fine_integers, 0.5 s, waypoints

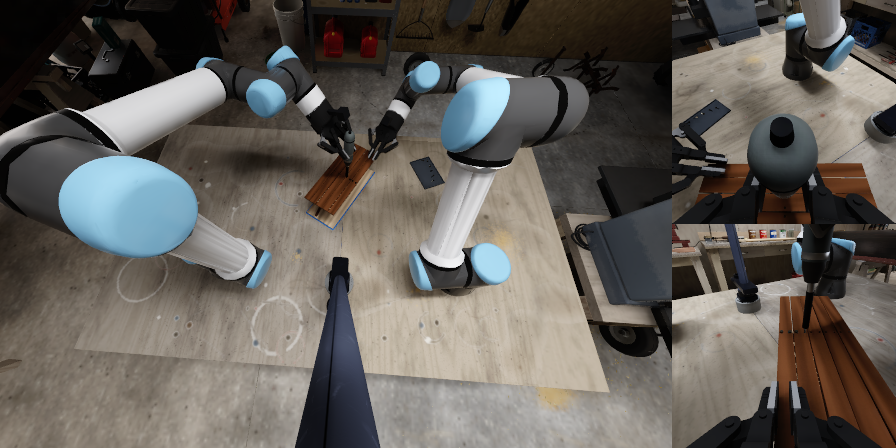R 470 -101 152, -75 44 -49, 51 86 0, 10. L 377 4 276, -36 -64 -69, -87 50 -1, 31. Camera -103 4 839, 37 3 -93, 7 -100 0
47001,-10134,15220,-5524,-20280,-3168,1000,37668,440,27633,11889,-20724,5307,3098

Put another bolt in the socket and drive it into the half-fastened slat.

46644,-10022,14320,-5553,-20314,-3183,1000,37689,456,27722,11887,-20721,5315,1022
